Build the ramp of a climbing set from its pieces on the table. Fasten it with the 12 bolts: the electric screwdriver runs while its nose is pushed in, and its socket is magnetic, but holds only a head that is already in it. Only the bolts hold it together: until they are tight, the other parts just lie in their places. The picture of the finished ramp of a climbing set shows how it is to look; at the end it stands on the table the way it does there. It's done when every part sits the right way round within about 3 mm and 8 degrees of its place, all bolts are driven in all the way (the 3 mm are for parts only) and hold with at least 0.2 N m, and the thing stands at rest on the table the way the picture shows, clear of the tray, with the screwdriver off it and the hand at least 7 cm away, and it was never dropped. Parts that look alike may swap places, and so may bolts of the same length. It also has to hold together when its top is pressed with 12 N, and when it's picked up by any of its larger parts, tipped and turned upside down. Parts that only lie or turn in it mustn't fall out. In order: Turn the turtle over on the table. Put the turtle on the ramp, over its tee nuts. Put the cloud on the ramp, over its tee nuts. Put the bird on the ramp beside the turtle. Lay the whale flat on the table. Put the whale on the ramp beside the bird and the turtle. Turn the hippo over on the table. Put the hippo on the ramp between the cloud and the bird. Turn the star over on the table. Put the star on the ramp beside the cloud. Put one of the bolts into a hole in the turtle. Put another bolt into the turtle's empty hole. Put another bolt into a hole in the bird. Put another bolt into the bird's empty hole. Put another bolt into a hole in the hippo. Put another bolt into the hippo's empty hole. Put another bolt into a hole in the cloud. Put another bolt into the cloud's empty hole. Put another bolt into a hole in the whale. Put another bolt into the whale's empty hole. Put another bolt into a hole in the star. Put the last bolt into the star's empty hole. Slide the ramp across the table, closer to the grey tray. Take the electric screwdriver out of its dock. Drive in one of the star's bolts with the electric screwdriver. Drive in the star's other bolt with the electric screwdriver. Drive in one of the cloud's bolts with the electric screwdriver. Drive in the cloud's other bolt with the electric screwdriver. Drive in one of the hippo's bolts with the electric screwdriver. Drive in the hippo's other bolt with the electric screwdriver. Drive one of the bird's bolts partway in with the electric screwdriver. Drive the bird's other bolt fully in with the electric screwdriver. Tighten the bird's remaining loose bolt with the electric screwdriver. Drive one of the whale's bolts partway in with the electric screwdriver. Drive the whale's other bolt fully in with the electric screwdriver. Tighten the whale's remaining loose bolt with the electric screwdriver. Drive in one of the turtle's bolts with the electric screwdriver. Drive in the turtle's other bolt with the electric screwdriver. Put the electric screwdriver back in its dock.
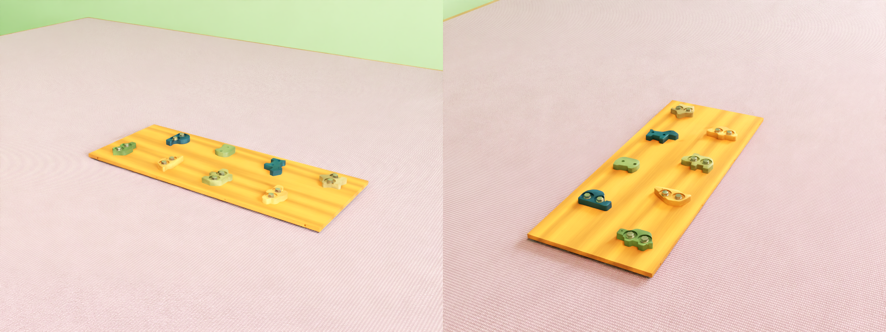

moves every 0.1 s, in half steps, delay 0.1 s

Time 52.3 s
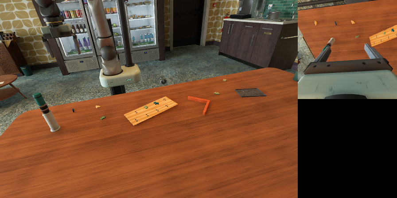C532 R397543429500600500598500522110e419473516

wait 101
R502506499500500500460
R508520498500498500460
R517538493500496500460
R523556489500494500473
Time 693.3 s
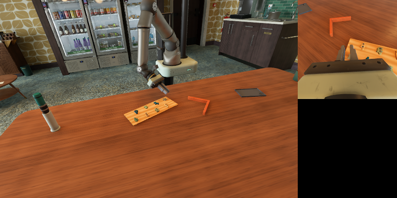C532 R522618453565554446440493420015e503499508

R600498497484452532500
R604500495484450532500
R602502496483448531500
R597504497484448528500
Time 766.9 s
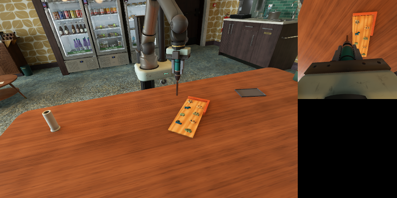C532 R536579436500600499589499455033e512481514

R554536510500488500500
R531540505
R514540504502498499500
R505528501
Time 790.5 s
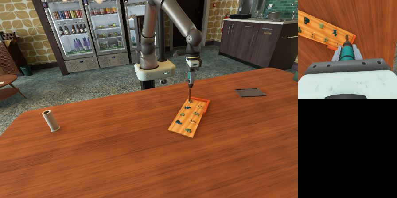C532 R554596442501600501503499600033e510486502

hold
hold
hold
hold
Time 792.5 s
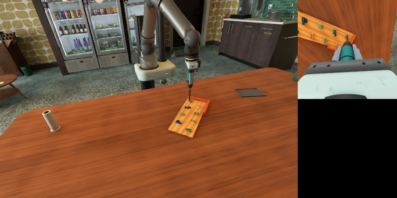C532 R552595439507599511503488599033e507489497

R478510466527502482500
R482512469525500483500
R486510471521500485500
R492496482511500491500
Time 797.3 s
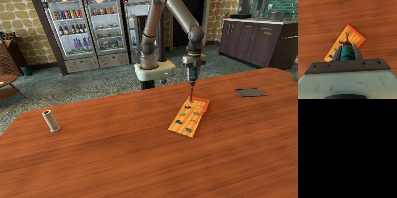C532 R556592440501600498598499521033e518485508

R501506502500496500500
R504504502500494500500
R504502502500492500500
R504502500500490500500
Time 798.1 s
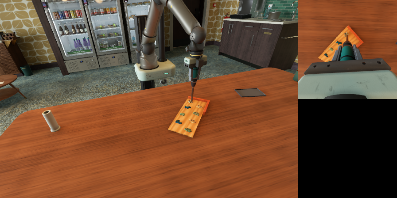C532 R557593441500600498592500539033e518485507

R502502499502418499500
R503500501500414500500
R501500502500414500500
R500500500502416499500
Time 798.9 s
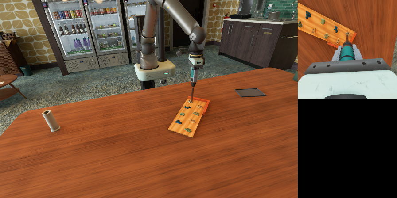C532 R557593441501600501491499600033e510486502

R500500500500442500500
R497500499501466497500
R497500499502486499500
R498500501500496500500
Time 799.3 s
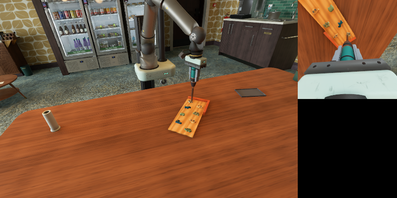C532 R557593441501600501450499587033e507487500

R500500500
R499500498
hold
R500500500
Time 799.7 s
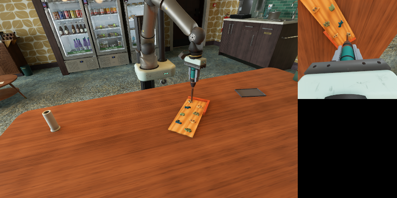C532 R557593441501600502447499585033e507487500

hold
hold
hold
hold
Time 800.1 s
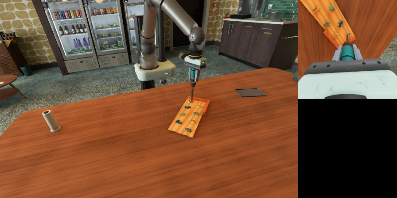C532 R557593441501600502447499585033e507487500

hold
hold
hold
hold
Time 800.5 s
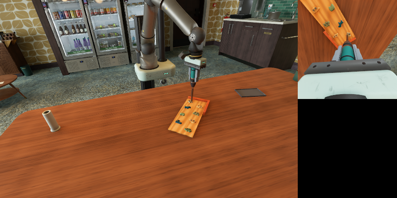C532 R557593441501600502447499585033e507487500

hold
hold
hold
hold
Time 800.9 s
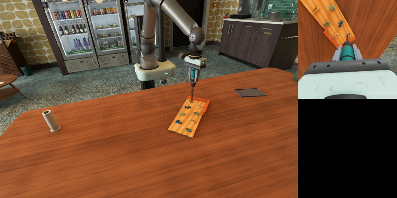C532 R557593441501600502447499585033e507487500

hold
hold
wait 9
R500504500
R500508500500502500500
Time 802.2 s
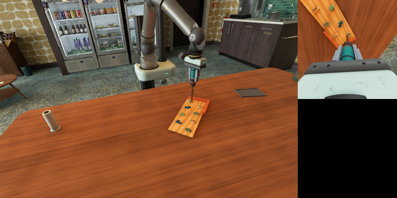C532 R557593441501600502447499585033e507487500

R500510500
hold
R500508500
hold
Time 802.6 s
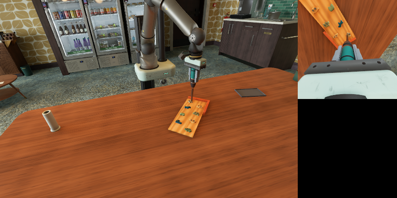C532 R557594441501600502448499585033e507487499

hold
hold
R499508503
hold
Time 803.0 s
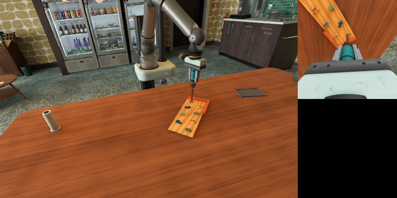C532 R557594441501600502448499585033e507487499

hold
hold
hold
R500508500
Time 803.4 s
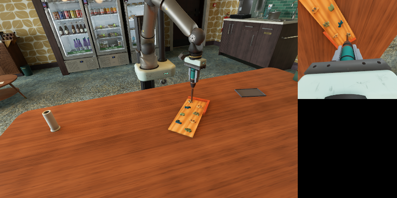C532 R557594441501600501448500585033e507487499

R500510500
R500512500
R498512501
R498514501
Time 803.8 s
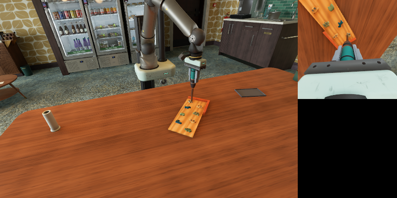C532 R557595441501600501448500585033e507487499

R498516501
R500518500
R500520500
R500522500
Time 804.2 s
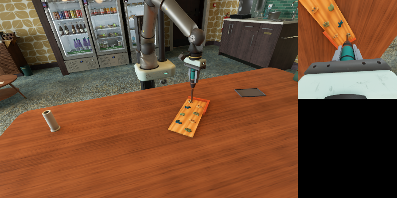C532 R557595441501600501448500585033e507488499

R500524500
hold
hold
R498524501
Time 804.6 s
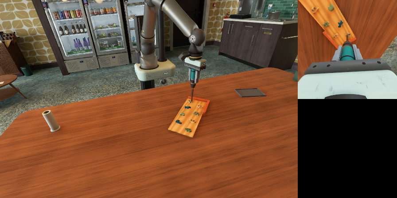C532 R557595441501600501448499585033e508488499

hold
hold
hold
hold
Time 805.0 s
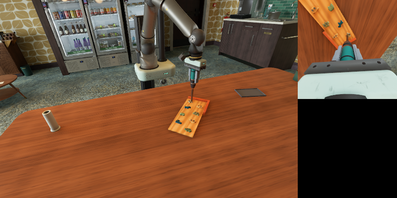C532 R557595441501600501448500585033e508488499

hold
hold
hold
hold
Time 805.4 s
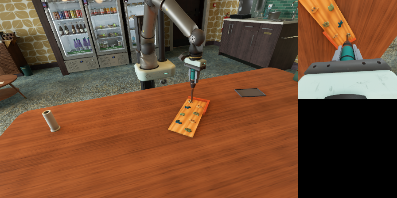C532 R557595441501600501448500585033e508488499

hold
hold
hold
hold
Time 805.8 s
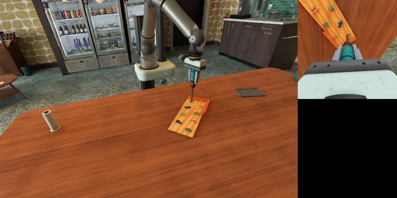C532 R557596441501600501448500585033e508488499

hold
hold
hold
hold
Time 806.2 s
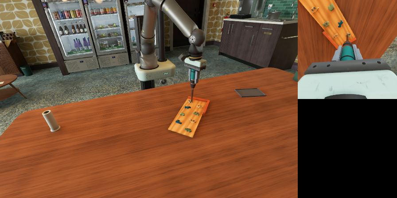C532 R557596441501600501448500585033e508488499

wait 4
R500518500
R500512500
R503506501500502500500
R503500501
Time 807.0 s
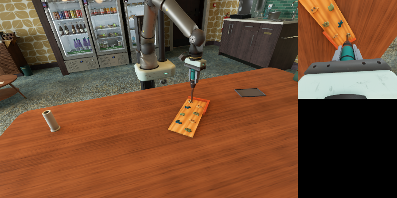C532 R557596441501600501448499585033e508488499

R503498494505500501500
R506500483515500503500e511522471
R507504473524500505500
R508506465529500506500
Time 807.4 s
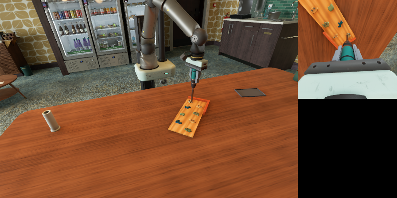C532 R558595439499600507448494585033e509490496

R510508462532500507500
R510512462532502507500
R510514466529500506500
R510514469526500506500
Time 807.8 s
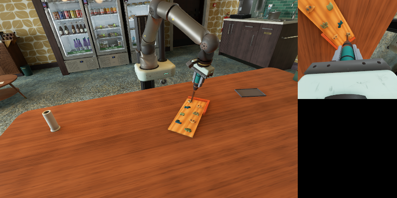C532 R559596432494596528449473582033e514505481

R508502477518502503500
R506486487505504501500
R500478493494520506500
R499482494484546516500
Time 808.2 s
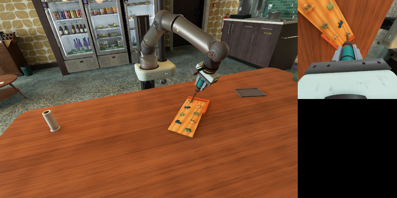C532 R561596426490590543452457577033e518517473

R497490495476566523500
R496490498473578525500
R495492496474582522500
R497492495473584518500
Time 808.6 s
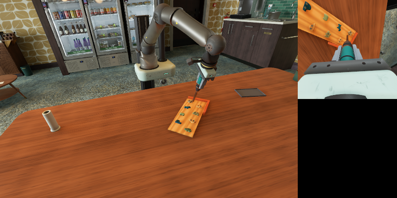C532 R561594425494595532498468595033e519509479

R497492495474584515500
R496492498477586511500
R496492498477586509500
R496492498477586504500
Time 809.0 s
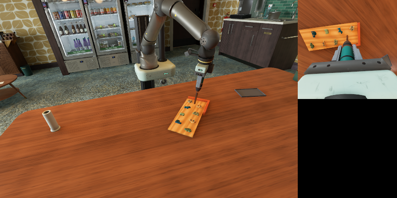C532 R560592424498599515560489579033e521500488

R496492498480578502500
R496494498486564499500
R499496498490542499500
hold
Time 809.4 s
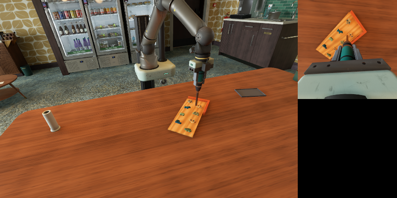C532 R559591423501600501594499534033e522494496

hold
R500498500500500500500
hold
hold
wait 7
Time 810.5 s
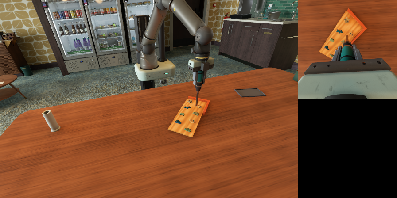C532 R559591423501600499596499526033e523493497

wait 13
R508498502500502500500
R522498506500506500500
R530502508498506501500
R528504509498506501500
R517506506500504500500
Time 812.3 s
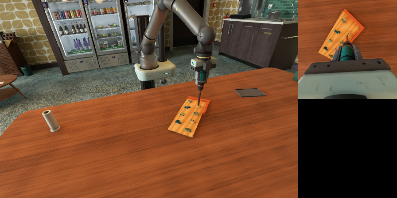C532 R563591424501600498597500523033e525494498

R505508501
R503506501
R505502501500496500500
R505500501500492500500
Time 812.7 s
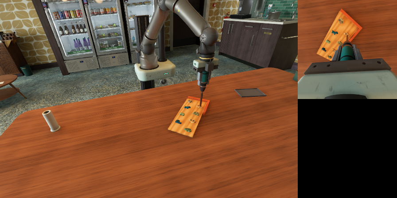C532 R565593425501600498598500522033e526495497

R505500501500492500500
R505500501500486500500
R505500501500476500500
R503500501501456497500
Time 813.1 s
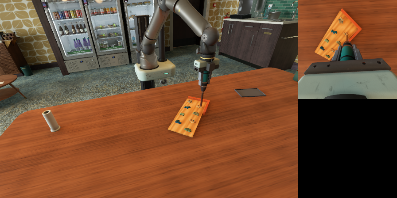C532 R566593425500600498596500529033e526495497

R502500499501432497500
R503500501501418497500
R503500501501414497500
R500500500501414497500
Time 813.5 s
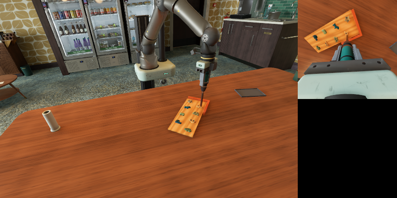C532 R567593425500600499572501569033e523495495

R500500500501414497500
R500500500502414499500
R500498500502414499500
R500498500501414497500
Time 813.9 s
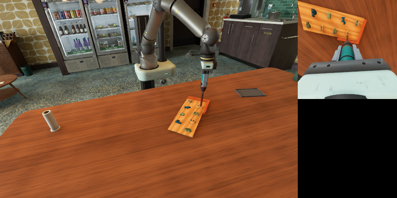C532 R567593425501600500514500599033e519496492

R501498502501416497500
R501498502499432498500
R500498500499456498500
R497498499501478497500
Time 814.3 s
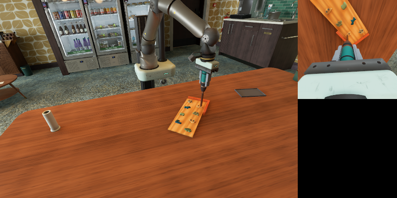C532 R567593425501600501460499592033e514497489

hold
R497500499
R500502500500500500500
hold
